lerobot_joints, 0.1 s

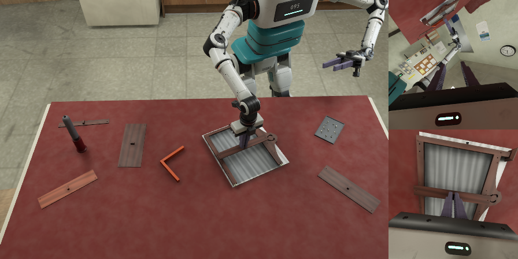R joints 98 49 -119 60 -73 73 4, 555 -446 67, 0 0 -100, -5 100 0, 7. L joints 56 63 -87 107 15 45 26, 417 65 231, 14 -98 16, 91 19 37, 48. Torso joints 326. Base. Camera 1234 -940 1235, -57 22 -79, 38 92 -2
{"right_j1.pos": 97.6, "right_j2.pos": 48.7, "right_j3.pos": -119.2, "right_j4.pos": 59.7, "right_j5.pos": -73.4, "right_j6.pos": 72.7, "right_j7.pos": 4.4, "right_grip.pos": 5, "left_j1.pos": 56.1, "left_j2.pos": 63.5, "left_j3.pos": -86.6, "left_j4.pos": 107.2, "left_j5.pos": 15.0, "left_j6.pos": 45.0, "left_j7.pos": 25.9, "left_grip.pos": 37, "t1.pos": 326.2, "forward.pos": 0.0, "left.pos": 0.0, "turn_left.pos": 0.0}

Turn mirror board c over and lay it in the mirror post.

{"right_j1.pos": 97.2, "right_j2.pos": 48.6, "right_j3.pos": -119.1, "right_j4.pos": 59.5, "right_j5.pos": -73.4, "right_j6.pos": 72.3, "right_j7.pos": 4.4, "right_grip.pos": 0, "left_j1.pos": 56.1, "left_j2.pos": 63.5, "left_j3.pos": -86.6, "left_j4.pos": 107.2, "left_j5.pos": 15.0, "left_j6.pos": 45.0, "left_j7.pos": 25.9, "left_grip.pos": 37, "t1.pos": 326.2, "forward.pos": 0.0, "left.pos": -0.1, "turn_left.pos": 0.0}
